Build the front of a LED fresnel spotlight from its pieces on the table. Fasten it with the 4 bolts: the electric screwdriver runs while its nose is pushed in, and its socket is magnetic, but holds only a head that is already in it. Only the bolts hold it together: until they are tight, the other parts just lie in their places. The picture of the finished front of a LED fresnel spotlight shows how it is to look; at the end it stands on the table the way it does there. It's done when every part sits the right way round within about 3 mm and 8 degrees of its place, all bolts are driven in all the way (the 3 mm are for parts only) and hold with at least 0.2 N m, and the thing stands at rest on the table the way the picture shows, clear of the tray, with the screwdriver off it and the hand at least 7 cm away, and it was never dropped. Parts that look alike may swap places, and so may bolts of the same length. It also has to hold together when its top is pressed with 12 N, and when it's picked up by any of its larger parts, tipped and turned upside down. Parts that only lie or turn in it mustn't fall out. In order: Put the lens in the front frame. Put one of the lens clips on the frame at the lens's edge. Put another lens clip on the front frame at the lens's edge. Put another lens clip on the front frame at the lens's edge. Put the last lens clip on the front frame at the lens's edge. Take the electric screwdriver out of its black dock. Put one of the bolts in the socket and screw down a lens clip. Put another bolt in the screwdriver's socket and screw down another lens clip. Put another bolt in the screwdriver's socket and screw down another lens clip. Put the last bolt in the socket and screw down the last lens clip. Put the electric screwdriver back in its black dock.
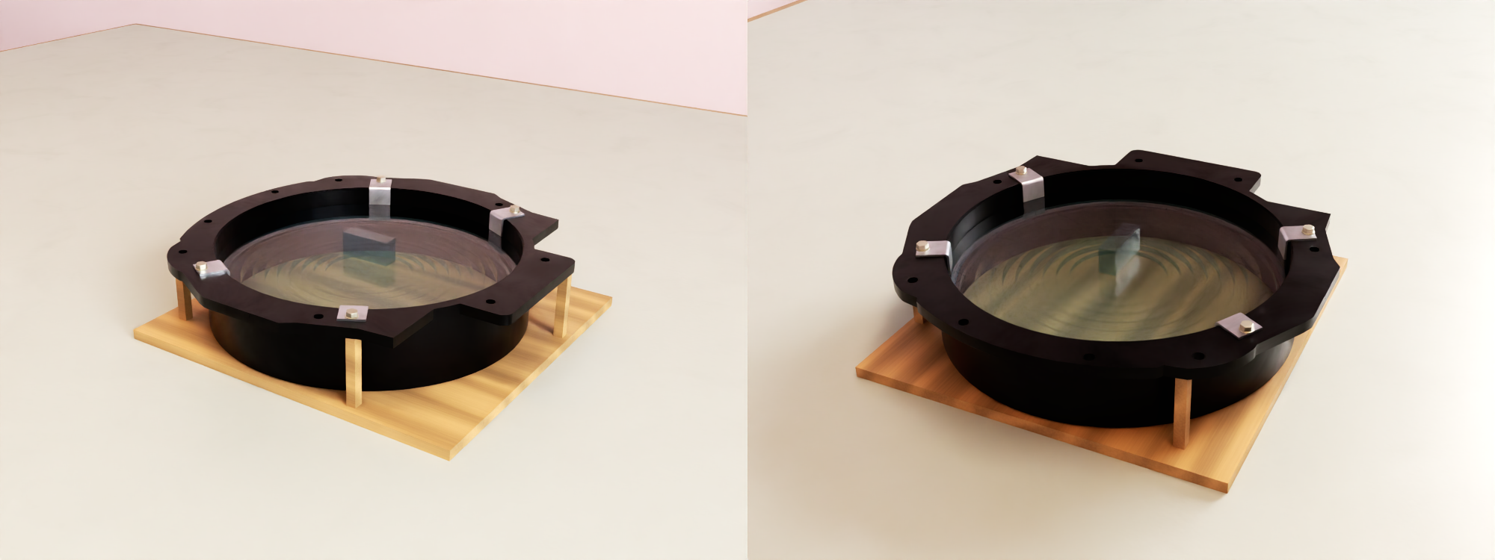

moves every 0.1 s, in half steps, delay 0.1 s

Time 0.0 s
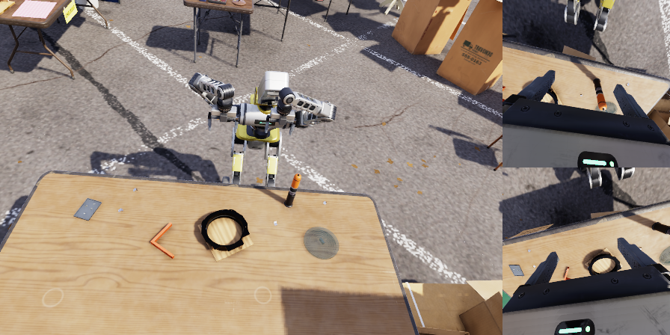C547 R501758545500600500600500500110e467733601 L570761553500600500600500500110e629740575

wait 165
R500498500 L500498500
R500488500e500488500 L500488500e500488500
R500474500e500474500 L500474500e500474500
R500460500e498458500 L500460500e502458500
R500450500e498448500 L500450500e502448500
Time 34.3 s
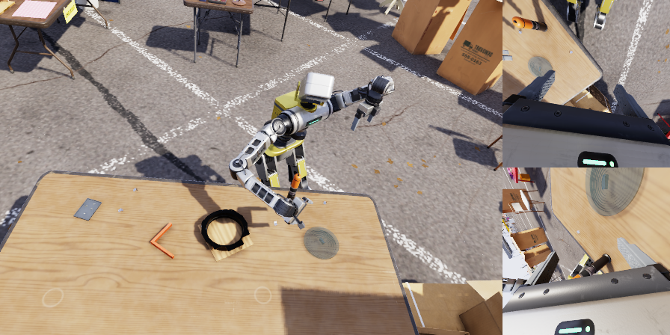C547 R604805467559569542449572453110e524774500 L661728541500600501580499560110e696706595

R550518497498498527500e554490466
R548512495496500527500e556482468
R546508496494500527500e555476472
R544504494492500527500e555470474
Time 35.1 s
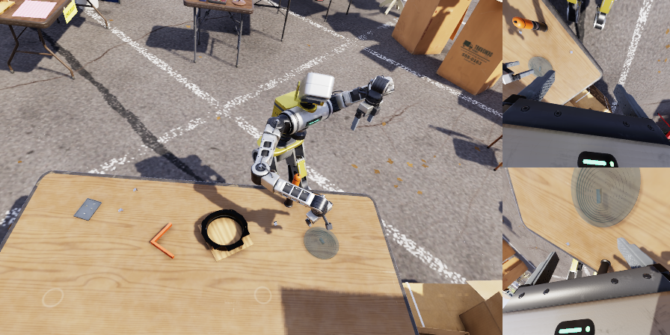C547 R622808465530589535427545449110e547766487 L661728541500600501580500560110e695706594

R526484484481508523500
R522480483481508521500e540458494
R518482483480508519500 Le500500500
R516480482482508517500e532458499
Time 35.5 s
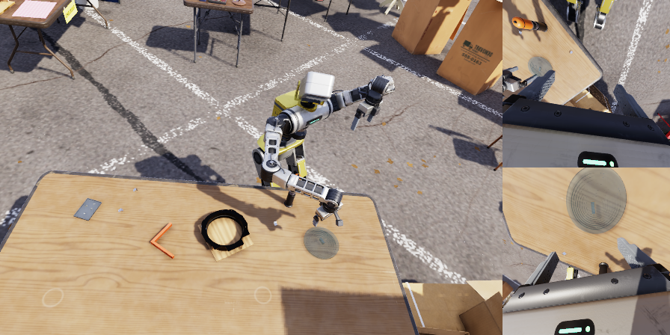C547 R628804461514597519417522448110e557757486 L661728541500600501580499560110e696706595

R510482482484508514500 Le494508499
R510474482483506510500e523458505
R504484487486506512500
R504480487487506508500
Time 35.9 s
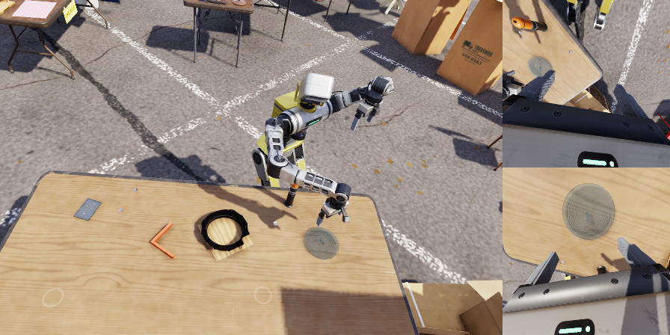C547 R631801457505600507413507451110e563750486 L661728541500600501580499560110e695707595

R503486490491504505500e510480503
R501492492493502505500
R501494496
hold
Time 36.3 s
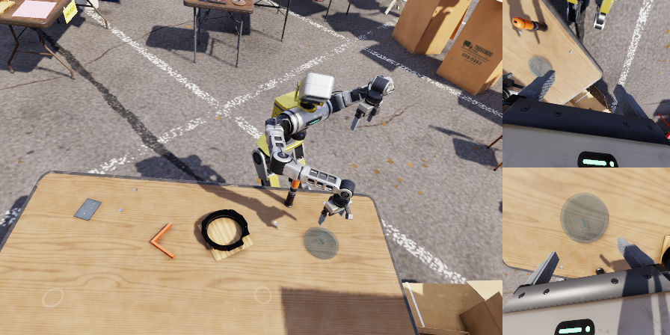C547 R631798455500600500412500453110e566746486 L661728541500600501580499560110e695707595

hold
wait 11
R500500500500502500491 L500502500
R500510498 L500510498502494502500e501496506
R501522496500500500466 L499524496502488502490e500492512
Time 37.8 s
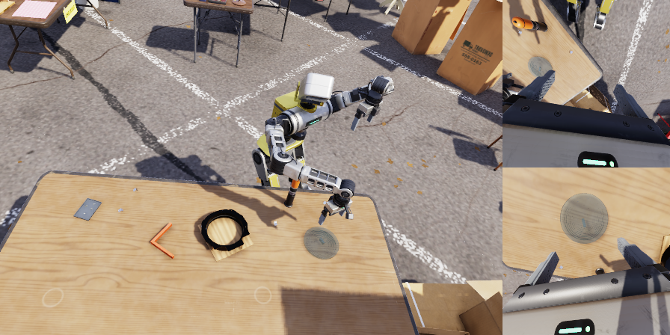C547 R631798455500600500411500454108e566746486 L661728541500600501580499560110e695707595

R503546492 L497550494505476505500e503490520
R507564489500500500469 L495576493509464509492
R508580489 L497594490510454513500e525516503
R508588489500500500492 L494604487510448515491
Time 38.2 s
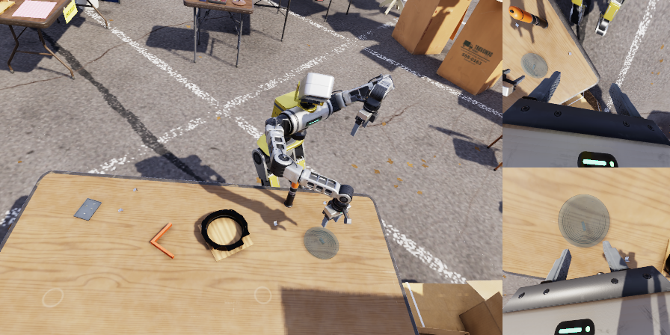C547 R632806454500600500411500454044e567749486 L660738540496600504568499573092e696706597

R505580491 L494608487508446515500
R503564495 L494610485508446517491e532534497
R502542498 L494610485506446517500
R502526500 L492608485505446518491
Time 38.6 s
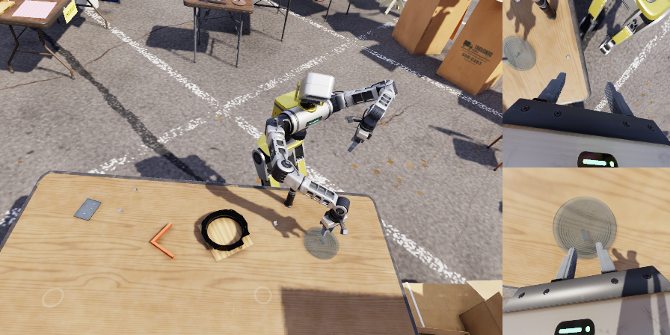C547 R633823452500600501411500454036e570757485 L659761537483598507536499593074e703712596

R500512500 L492608485501448518500e531536502
L494606485499448518491
L494606483499446518500
L493606481496446517491
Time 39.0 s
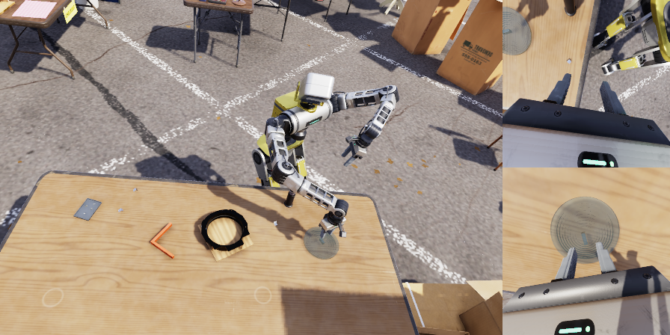C547 R633826452500600500411500454036e570758485 L657784534469595500497499600056e709720596

R500500500 L495606480494446517500e515530494
L497606480492446517491
L499608478492446515500
L499602478490450514500
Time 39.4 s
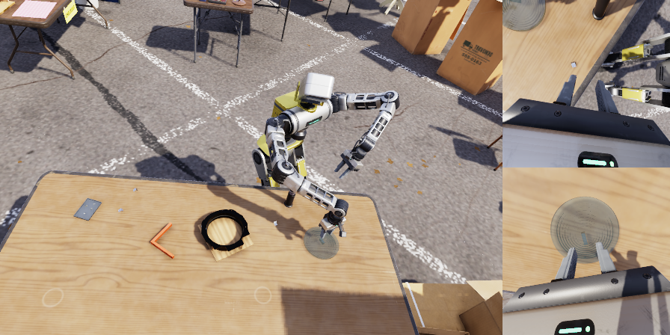C547 R633826452500600500411500454036e570758485 L656807530460590483458499591038e713727595

L498566486493466509500e490512475
Le510524497
L502502498e526540512
Le531550518
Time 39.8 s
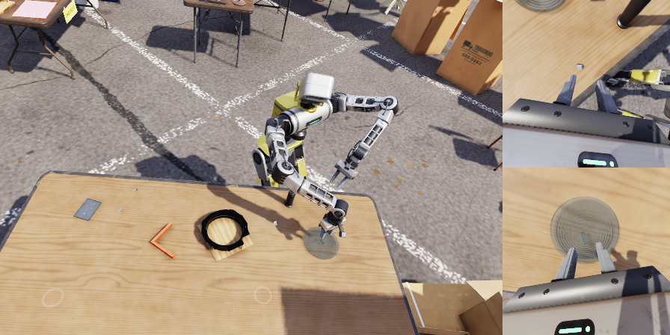C547 R633826452500600500411500454036e570758485 L656822527460586469437499578038e713732591

Le529556518
Le527560518
Le525564517
Le521566517
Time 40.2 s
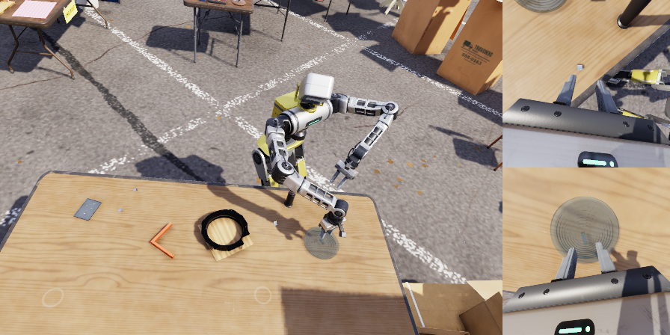C547 R633826452500600500411500454036e570759485 L656821527461587469437499578038e719743594

Le516566516
L499516496498492502492e512574516
Re500494500 L500552488493472505500e508574511
L498582484491462509496
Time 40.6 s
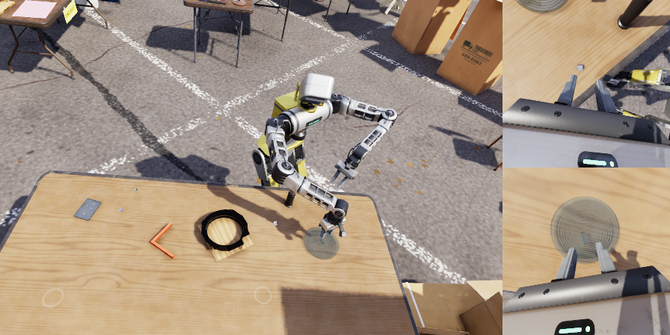C547 R633826452500600500411500454036e570759485 L656822526461586468436499576030e723758598

L493576481489468510500
L492564483493478505500
L490540485
L493522491
